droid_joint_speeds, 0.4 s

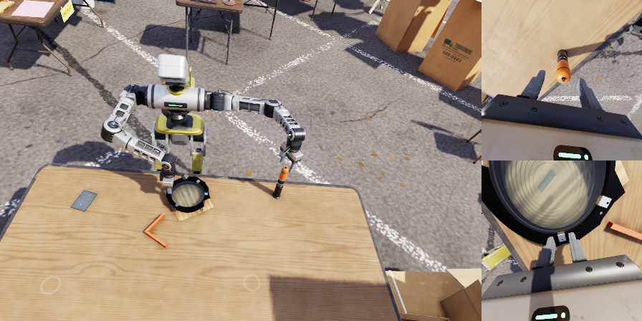R joints 93 12 -110 88 -86 71 -13, 436 -8 76, 0 0 -100, 100 -4 0, 27. L joints 118 74 -104 66 -89 105 -70, 411 569 273, 0 0 -100, -87 -50 0, 62. Torso joints 372. Base. Camera 1431 153 1396, -67 12 -73, 5 99 12

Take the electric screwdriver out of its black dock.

[0.14, 0.55, 0.00, 0.32, 0.02, 0.07, -0.25, 0.80, 0.00, 0.00, 0.00, 0.00, 0.00, 0.00, 0.00, 0.43, 0.000, 0.000, 0.000, 0.000]
